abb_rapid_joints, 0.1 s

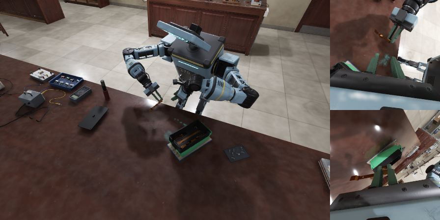R joints 112 45 -89 113 -67 40 -2, 469 -28 193, 0 81 -59, -83 33 45, 14. L joints 124 46 -77 107 -64 71 -10, 482 99 301, 1 -60 -80, -95 -24 17, 34. Torso joints 383. Base. Camera 1166 532 1009, -56 -41 -72, -61 79 1
T_ROB_R: MoveAbsJ [112.4,45.3,-89.1,112.6,-67.0,40.3,-2.1], vmax, fine, tool0;
T_ROB_R: g_MoveTo 13.9;
T_ROB_L: MoveAbsJ [124.2,46.3,-77.2,107.3,-64.5,71.4,-10.5], vmax, fine, tool0;
T_ROB_L: g_MoveTo 34.2;
Set_torso [383.5];
Set_base [0.0,0.0,0.0];

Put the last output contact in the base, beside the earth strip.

T_ROB_R: MoveAbsJ [107.2,47.2,-84.7,116.2,-66.5,37.0,-18.1], vmax, fine, tool0;
T_ROB_R: g_MoveTo 10.1;
T_ROB_L: MoveAbsJ [122.1,46.3,-74.5,108.9,-64.5,69.5,-20.5], vmax, fine, tool0;
Set_torso [385.3];
